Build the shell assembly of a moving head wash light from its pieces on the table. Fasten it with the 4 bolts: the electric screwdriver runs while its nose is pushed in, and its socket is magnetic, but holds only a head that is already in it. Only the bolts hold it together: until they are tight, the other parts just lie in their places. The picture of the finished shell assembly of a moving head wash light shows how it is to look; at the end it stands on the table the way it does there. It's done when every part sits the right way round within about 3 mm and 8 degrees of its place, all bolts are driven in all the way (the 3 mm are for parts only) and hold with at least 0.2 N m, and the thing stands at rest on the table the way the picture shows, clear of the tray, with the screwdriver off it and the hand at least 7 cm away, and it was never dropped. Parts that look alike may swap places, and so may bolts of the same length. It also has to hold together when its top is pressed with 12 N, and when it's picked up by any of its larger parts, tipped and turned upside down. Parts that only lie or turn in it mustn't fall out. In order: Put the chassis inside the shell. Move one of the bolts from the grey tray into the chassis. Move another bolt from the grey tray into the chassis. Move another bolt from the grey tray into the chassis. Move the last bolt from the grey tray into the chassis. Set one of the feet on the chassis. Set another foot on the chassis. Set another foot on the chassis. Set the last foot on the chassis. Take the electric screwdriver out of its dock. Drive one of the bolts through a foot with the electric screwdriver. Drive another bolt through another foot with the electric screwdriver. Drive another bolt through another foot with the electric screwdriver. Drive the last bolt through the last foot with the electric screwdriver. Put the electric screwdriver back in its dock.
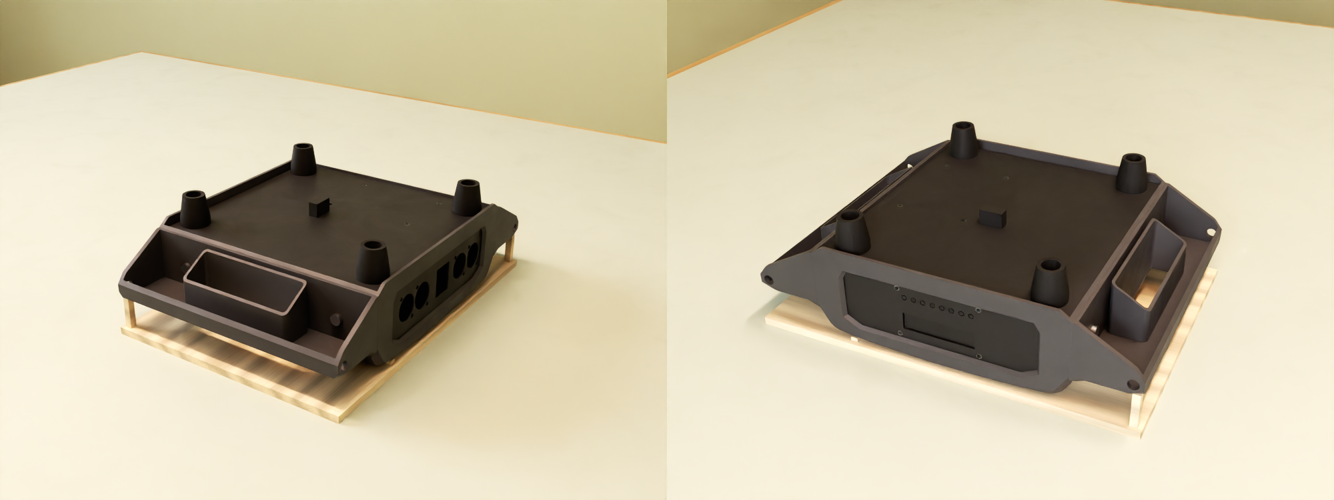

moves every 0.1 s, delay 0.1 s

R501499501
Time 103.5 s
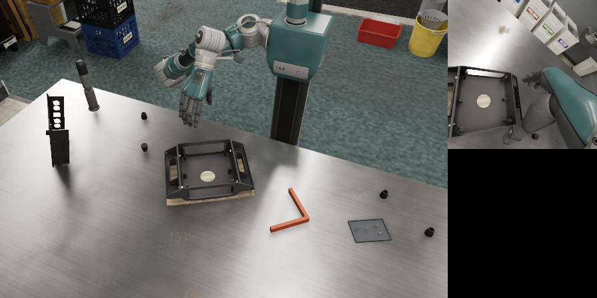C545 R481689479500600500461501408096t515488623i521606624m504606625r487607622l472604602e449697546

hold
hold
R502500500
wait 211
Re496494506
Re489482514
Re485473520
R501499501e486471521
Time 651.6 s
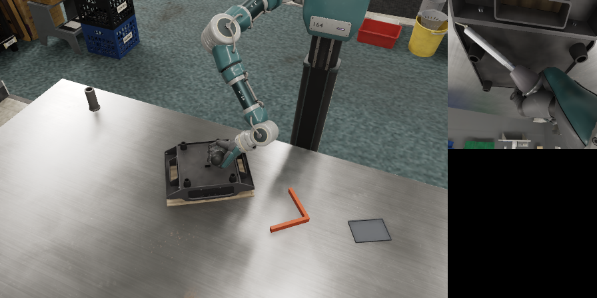C545 R482716464405504531495595470000t536563603i520534573m505533572r491528569l479528567e497638508

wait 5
Ri502509482
hold
Rm501510484
Rr499512482
Rl499513480
hold
hold
Rm500510484
hold
hold
hold
Rm499510484
hold
hold
hold
hold
Rl498513481
hold
hold
hold
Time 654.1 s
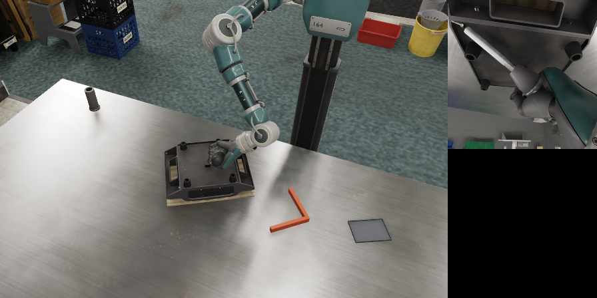C545 R483715463405504531495595470000t536563603i519534573m505533572r491528569l479528567e498637507

hold
Rm500510484
hold
hold
Ri501509482l499513480
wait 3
R501499501499500499500
R499501503i502509482
R498502504499500499500t497503498
R499502504t498503499
R501500503t498502499
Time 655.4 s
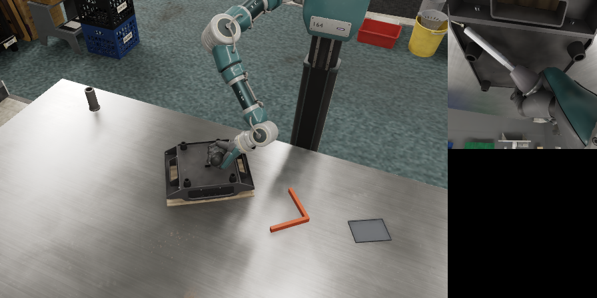C545 R482716464405505531495595470000t536563602i519534573m505533572r491528569l479528567e497638508

R503499503r498512482
R503498503l498513481
R502498503
R501499502499499498500
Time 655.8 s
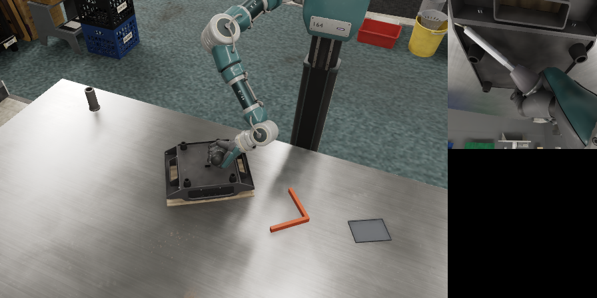C545 R482716465405505531495595470000t536563603i519534573m505533572r491528569l479528567e496638508

R501501501498497494500
R502502500498495490500
R502503499497493486500m501510484
R502505498496491484500
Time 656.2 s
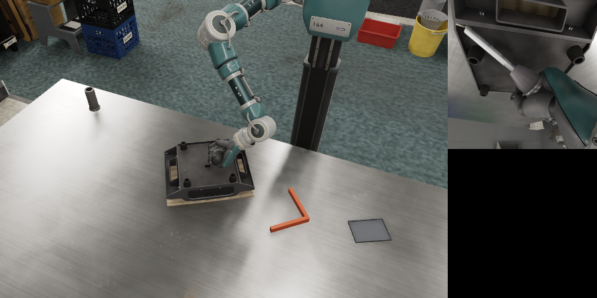C545 R482717464405515526506595468000t536563602i519534573m505533572r491528569l479528567e493637511

R502506498495490483500
R502506497496490482500
R502505497496490482500i503509482e482494520
R503504497496490482500r499512483l499513480
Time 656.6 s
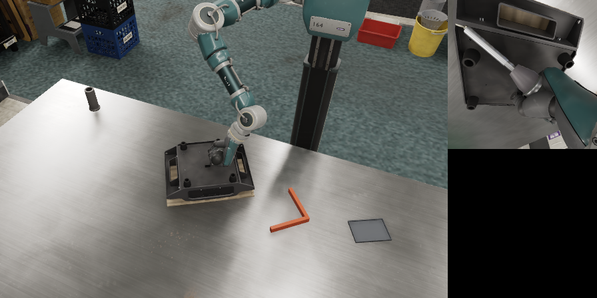C545 R483721462408538513532588465000t536563602i519534573m506533572r491528569l479528567e485634518

R504504497496490482500m500510484
R505504497495490482500
R505504497495490482500l498513480
R506504498496490482500t498502499i502509482
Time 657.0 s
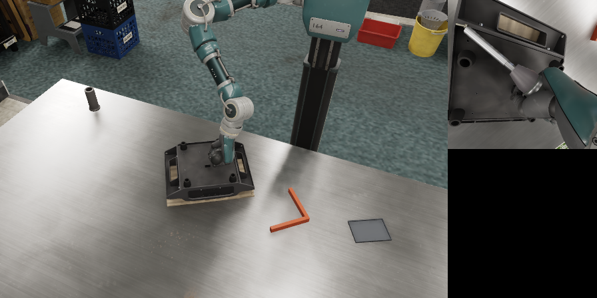C545 R485724460420560498557575466000t536563603i520534573m506533572r491528569l479528567e479633527

R506505498496489482500
R507505499496489482500
R507504499495490482500m499510485
R507503499495490482500
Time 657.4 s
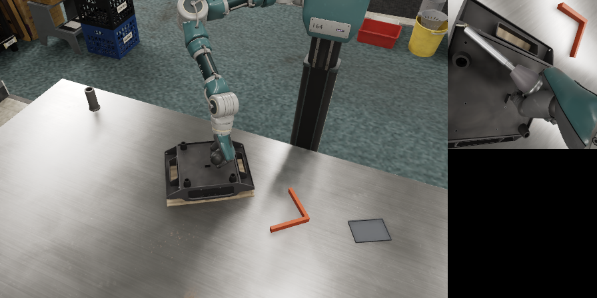C545 R488727458438577485578557473000t536563602i520534573m506533572r491528569l479528567e474635535

R507503498495490483500
R507503498495489483500
R507503498495489483500
R506503499496491485500
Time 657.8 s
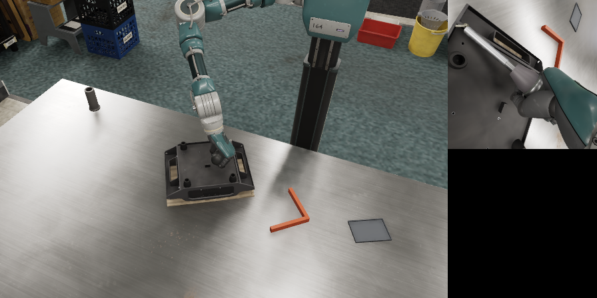C545 R491729456462588473592534481000t536563602i520534573m505533572r491528569l479528567e472639541

R504502500497493490500
Rl499513480
R500500502500500502500e500495497
R499497502501504508500
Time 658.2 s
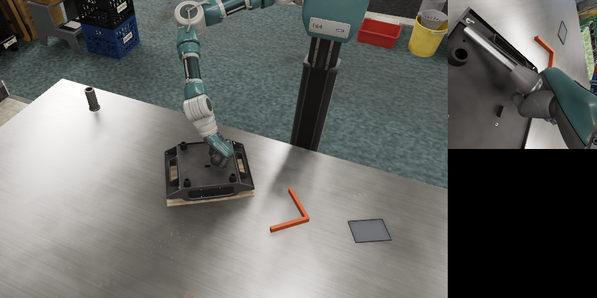C545 R492730456474591468596523487000t536563602i520534573m505533572r491528569l479528567e472644544

R498495502502507514500
R497495503504509516500
R496495503504510517500m500510484
R495495504504510517500
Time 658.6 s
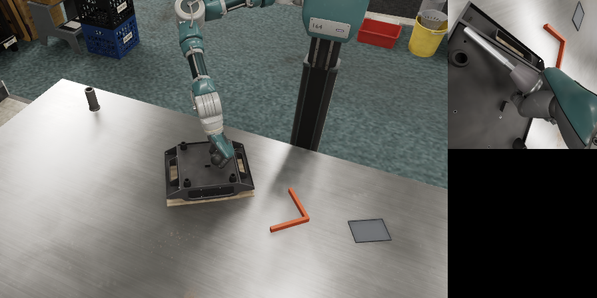C545 R489729457454585476588542478000t536563602i520534573m505533572r491528569l479528567e472638540

R495494504504509517500
R496493504505509517500r499512482
R496493503504510517500
R497493503504510517500
